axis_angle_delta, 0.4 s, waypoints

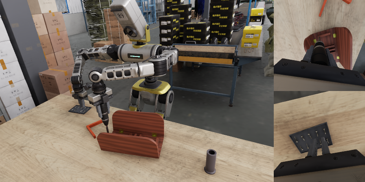R 321 -380 802, 0 0 -100, -6 100 0, 14. L 526 57 971, 0 1 -100, -97 23 0, 38. Base. Camera 1087 664 1462, -74 -52 -43, -53 84 -10

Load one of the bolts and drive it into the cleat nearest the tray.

right position: 0.0 0.0 0.0
left position: -0.1 0.1 -0.3; gripper: 0.0
base: 0.0 0.0 0.0
